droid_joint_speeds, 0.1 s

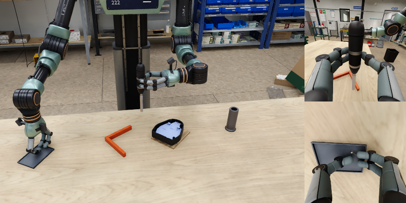R joints 18 20 61 19 -81 -165, 497 -408 4, 0 0 -100, -91 41 0, 7, tips 0 -13 129, 12 11 130, -12 11 130. L joints -1 0 94 88 -85 4, 435 3 249, 9 -100 -3, -100 -9 1, 24, tips 0 21 145, 12 -21 145, -12 -20 146. Torso joints 802. Base. Camera 1354 -86 720, -84 12 -52, 14 99 0

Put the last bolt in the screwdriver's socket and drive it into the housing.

[0.03, -0.01, -0.03, -0.02, 0.00, 0.00, 0.94, 0.000, 0.000, 0.000, 0.000, 0.000, 0.000, 0.000, 0.000, 0.000, 0.00, 0.00, 0.00, 0.00, 0.00, 0.00, 0.93, 0.000, 0.000, 0.000, 0.000, 0.000, 0.000, 0.000, 0.000, 0.000, 0.000, 0.000, 0.000, 0.00]
